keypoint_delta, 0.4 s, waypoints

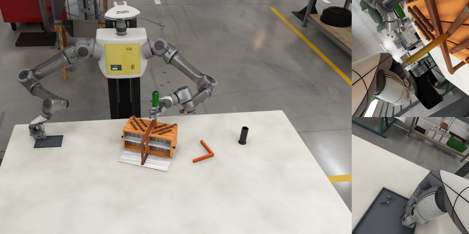R -722 1327 1499, 10 97 -20, -99 9 -9, 0, tips 19 44 122, 20 56 123, 7 47 75, -11 45 67. L -70 1060 1385, -31 11 -95, 94 -9 -32, 0, tips 23 -65 115, 22 -42 71, 6 -40 72, -11 -39 64. Base. Camera 1333, 3 60 80, 100 -5 0

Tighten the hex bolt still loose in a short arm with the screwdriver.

R500500500500500500500500500t500501499i500499499m500500499r500500500 L501505500500498500500499500t502494495i501492491m500490492r499493494 B500500500
